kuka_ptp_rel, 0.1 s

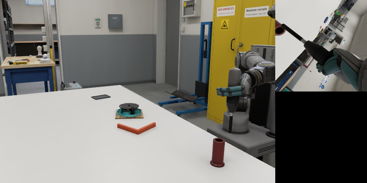R joints -50 19 3 77 -85 47 8, 530 341 253, 84 -51 -20, 52 85 1, 0, tips 14 38 101, 17 42 103, 4 32 101. Torso joints 310. Base. Camera 1121 935 448, -43 -87 -23, -90 44 -1

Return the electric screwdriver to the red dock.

PTP_REL {A1 0.48, A2 0.47, A3 -0.16, A4 -0.59, A5 0.12, A6 -0.62, A7 -0.24}
